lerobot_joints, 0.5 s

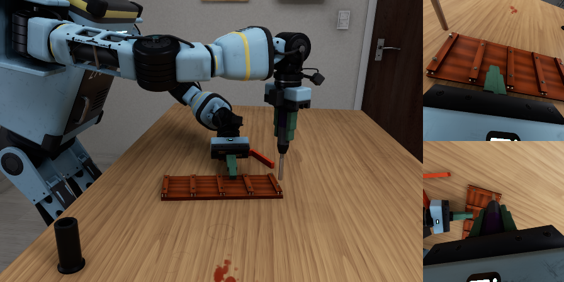R joints 104 20 -69 52 71 -97 -11, 660 -214 164, 1 0 -100, 64 -77 0, 30. L joints 73 5 -71 67 -96 32 -45, 532 -165 23, 17 -85 -50, -98 -19 -1, 0. Torso joints 420. Base. Camera 581 -1079 431, -11 94 -32, 99 12 1
{"right_j1.pos": 104.4, "right_j2.pos": 19.8, "right_j3.pos": -69.1, "right_j4.pos": 51.9, "right_j5.pos": 71.3, "right_j6.pos": -96.9, "right_j7.pos": -11.0, "right_grip.pos": 27, "left_j1.pos": 72.8, "left_j2.pos": 5.1, "left_j3.pos": -71.1, "left_j4.pos": 66.9, "left_j5.pos": -96.0, "left_j6.pos": 32.2, "left_j7.pos": -45.1, "left_grip.pos": 0, "t1.pos": 420.3, "forward.pos": 0.0, "left.pos": 0.0, "turn_left.pos": 0.0}

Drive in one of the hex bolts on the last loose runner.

{"right_j1.pos": 103.9, "right_j2.pos": 20.7, "right_j3.pos": -69.0, "right_j4.pos": 53.4, "right_j5.pos": 71.2, "right_j6.pos": -97.1, "right_j7.pos": -10.5, "right_grip.pos": 0, "left_j1.pos": 72.8, "left_j2.pos": 4.6, "left_j3.pos": -71.9, "left_j4.pos": 65.2, "left_j5.pos": -96.4, "left_j6.pos": 32.9, "left_j7.pos": -45.1, "left_grip.pos": 0, "t1.pos": 419.8, "forward.pos": 0.0, "left.pos": 0.0, "turn_left.pos": 0.0}
